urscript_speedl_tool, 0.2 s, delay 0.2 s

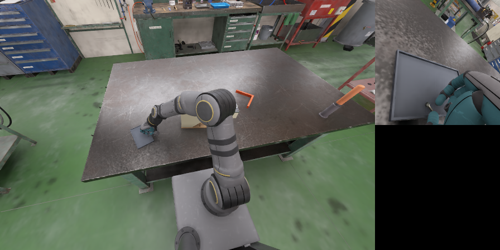R -223 623 392, 5 100 -1, -99 5 16, 5, tips 14 27 90, 15 52 92, 6 37 62. Base. Camera 1390, 0 81 59, 100 0 0

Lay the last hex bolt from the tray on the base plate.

speedl(in_tool([0.004, 0.001, 0.005, -0.01, 0.00, -0.02]), a=5)
rq_move(241)
set_thumb([0.000, 0.000, 0.000])
set_index([0.000, 0.000, 0.000])
set_middle([0.000, 0.000, 0.000])
set_base([0.000, 0.000, 0.00])
